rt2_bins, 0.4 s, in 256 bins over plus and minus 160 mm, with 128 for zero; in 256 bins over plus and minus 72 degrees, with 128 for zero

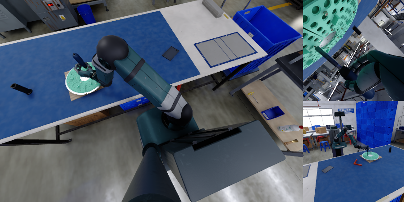R 606 441 155, 100 8 -2, -8 100 1, 24, tips 16 29 123, 22 67 125, 4 68 124. Base. Camera -7 155 712, 34 -12 -93, -33 -95 0

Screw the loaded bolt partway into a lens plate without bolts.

0 128 128 122 128 128 128 231 128 128 128 128 128 128 128 128 128 128 128 128
